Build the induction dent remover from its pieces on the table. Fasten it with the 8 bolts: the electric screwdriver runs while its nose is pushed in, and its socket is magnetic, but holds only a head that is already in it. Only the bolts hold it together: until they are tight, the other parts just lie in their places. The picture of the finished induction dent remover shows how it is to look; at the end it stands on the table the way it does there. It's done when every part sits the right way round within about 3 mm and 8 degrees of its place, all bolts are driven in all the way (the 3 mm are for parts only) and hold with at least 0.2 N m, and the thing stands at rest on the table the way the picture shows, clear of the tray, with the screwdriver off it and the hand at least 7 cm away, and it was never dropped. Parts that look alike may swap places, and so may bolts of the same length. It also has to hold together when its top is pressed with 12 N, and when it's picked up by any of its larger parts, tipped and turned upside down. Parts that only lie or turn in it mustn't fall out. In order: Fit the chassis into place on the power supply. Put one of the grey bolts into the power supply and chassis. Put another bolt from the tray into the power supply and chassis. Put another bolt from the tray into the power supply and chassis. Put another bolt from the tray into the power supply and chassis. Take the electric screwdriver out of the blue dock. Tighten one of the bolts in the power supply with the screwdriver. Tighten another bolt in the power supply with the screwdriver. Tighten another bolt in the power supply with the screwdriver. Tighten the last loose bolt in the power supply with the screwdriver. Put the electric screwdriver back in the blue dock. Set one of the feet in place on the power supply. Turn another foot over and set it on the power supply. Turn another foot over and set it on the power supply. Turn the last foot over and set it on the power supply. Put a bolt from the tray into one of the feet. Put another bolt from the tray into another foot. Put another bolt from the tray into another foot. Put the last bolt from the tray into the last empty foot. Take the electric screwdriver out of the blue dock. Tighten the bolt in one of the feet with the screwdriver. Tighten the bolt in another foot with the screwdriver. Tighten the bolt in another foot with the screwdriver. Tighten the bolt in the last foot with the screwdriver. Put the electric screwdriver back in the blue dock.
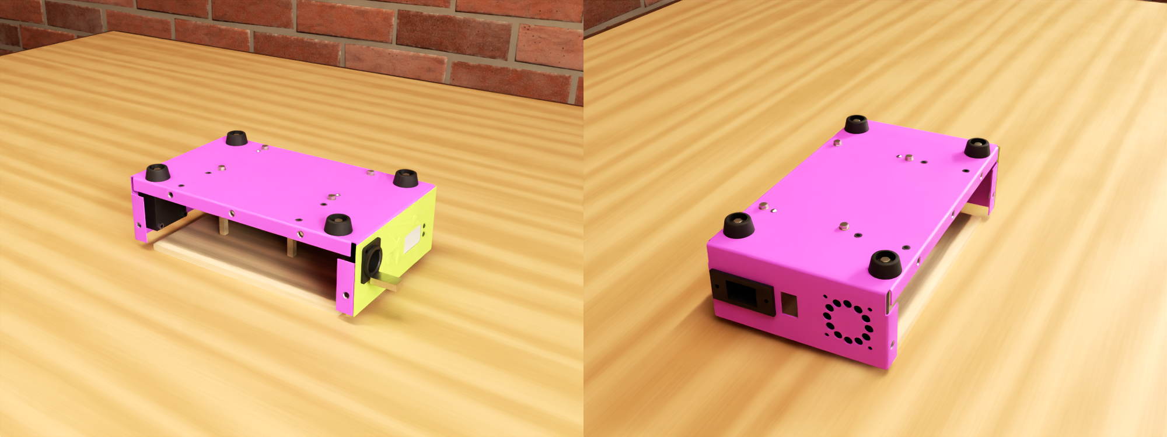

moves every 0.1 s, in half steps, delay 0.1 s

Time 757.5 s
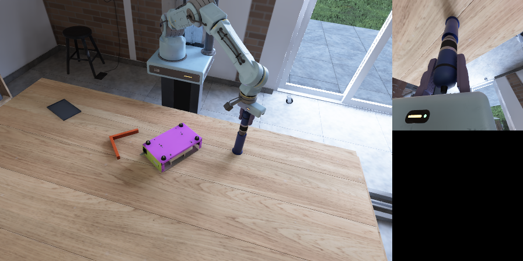C543 R558663442500600499430500571034e510580500

R500498500
hold
hold
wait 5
R499492501
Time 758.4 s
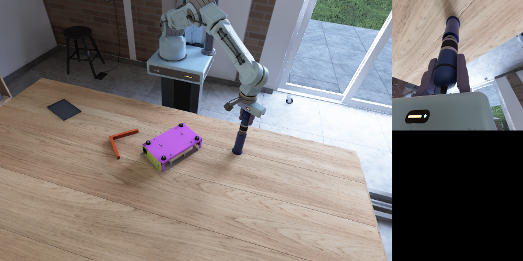C543 R558663441500600499430501571034e510580500

R499486501
R499478501
R500474500
R500468500
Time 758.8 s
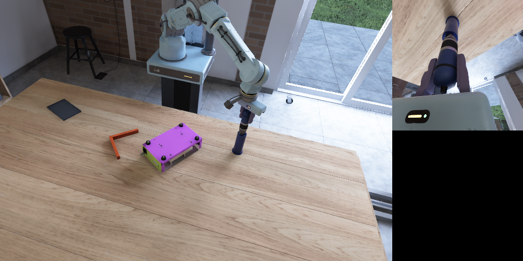C543 R558660442499600499430500571034e510578501

R500462500
R500452500
R501448501
R501444501
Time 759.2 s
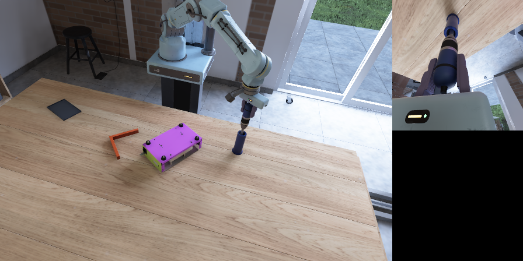C543 R558650442499600499430500571034e509574503

R501440499
R500436497
R499434499
R497442500
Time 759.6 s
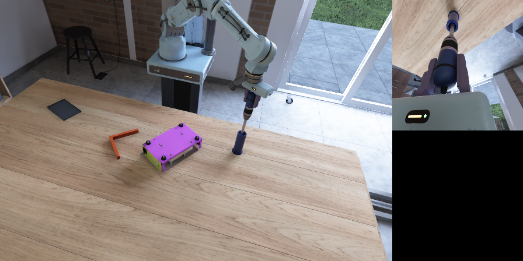C543 R558639441499600499430500571034e509571505

R499456501
R500474500
hold
hold
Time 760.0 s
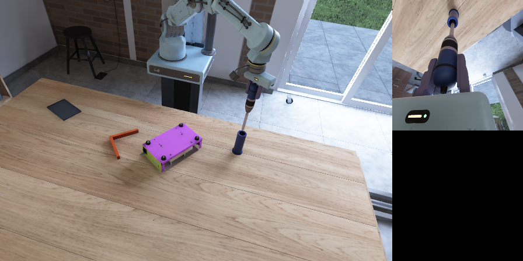C543 R558631442499600499430500571034e509569507

hold
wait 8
R494496503500502500500
R487492504500506500500
R480492506500510500500
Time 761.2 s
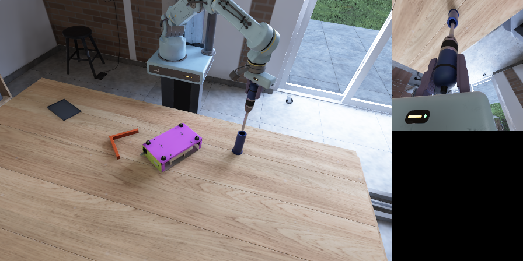C543 R557631442499600499430500572034e509568507

R473494508500514500500
R466494512499518499500
R461494515499520499500
R454496516500524500500
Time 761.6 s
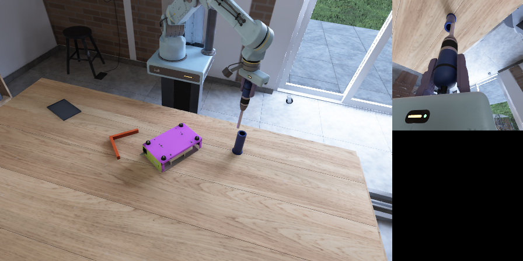C543 R550630444500600499440501580034e503562510

R447498518500526500500
R438498521500530500500
R430498524500534500500
R425500525500536500500
